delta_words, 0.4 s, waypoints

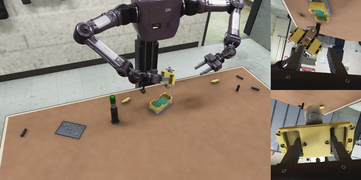R 179 792 1037, 88 31 35, -45 35 82, 56. L 382 774 1084, -86 39 -33, 41 14 -90, 46. Base. Camera 1736, -1 65 76, 100 1 0

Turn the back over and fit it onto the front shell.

R left 7 down 15 near 9 tipnear 22 ccw 9 tipleft 8 close 10 L right 96 down 20 away 4 tipaway 15 ccw 7 tipright 19 B500500500
